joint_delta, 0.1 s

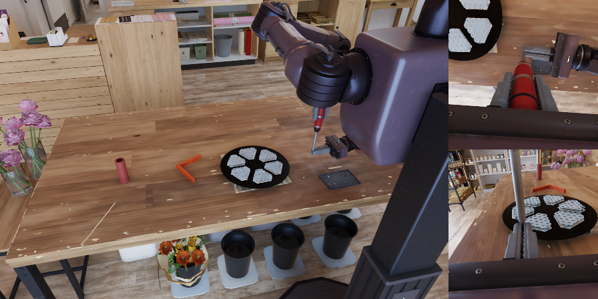R joints 40 31 -89 58 -10 57 -149, 451 -16 879, 0 99 -14, 100 0 0, 2. L joints 103 9 -113 94 -68 11 -6, 450 -7 1052, 0 0 -100, 0 -100 0, 29. Torso joints 873. Base. Camera -520 563 1644, 80 -16 -58, -20 -98 -1

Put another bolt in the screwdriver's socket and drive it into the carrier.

R499500502500501505501499 L501504501503500501498471
